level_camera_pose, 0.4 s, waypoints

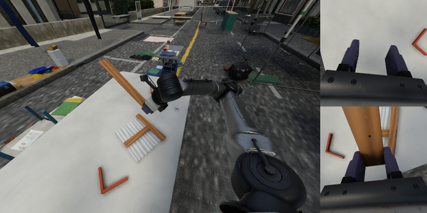R -51 348 346, -48 82 31, 55 0 84, 37. L -411 348 -207, -48 82 31, 54 0 84, 52. Base. Head -57 45. Camera 698, 0 71 71, 100 0 0
R487587336452582531555500584037 L397587198452582531554500584052 B500500500 E500500

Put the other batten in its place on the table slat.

R489615338453583531556501583028 L397615198
